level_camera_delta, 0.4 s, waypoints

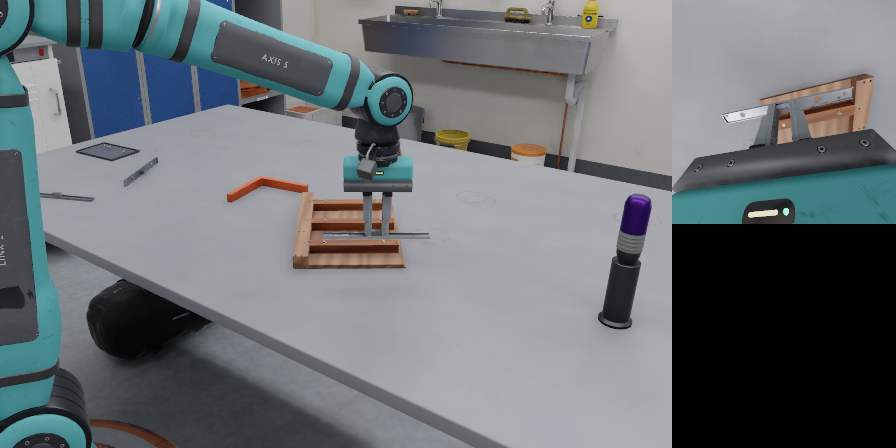R 66 443 980, 0 100 0, -100 0 3, 17. Base. Camera 526, 0 41 91, 100 1 0

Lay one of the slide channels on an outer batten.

R458507565501497500483
